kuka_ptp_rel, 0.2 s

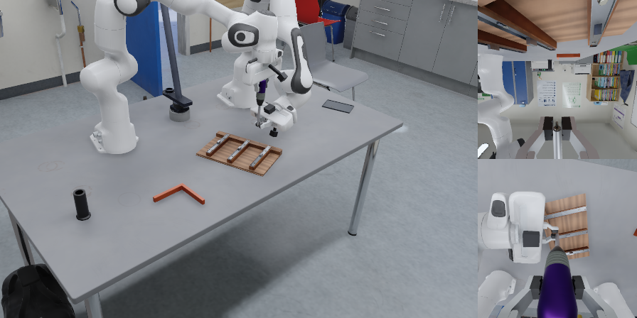R joints 18 9 29 111 -5 61 40, 478 56 312, 1 0 -100, 15 -99 0, 35. L joints 10 20 7 139 99 67 21, 476 68 141, 0 -96 -27, 100 0 1, 10. Camera 1582 -1088 986, -61 58 -54, 67 74 4

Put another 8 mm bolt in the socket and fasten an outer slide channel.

R: GRIP(0.0)
L: GRIP(16.9)
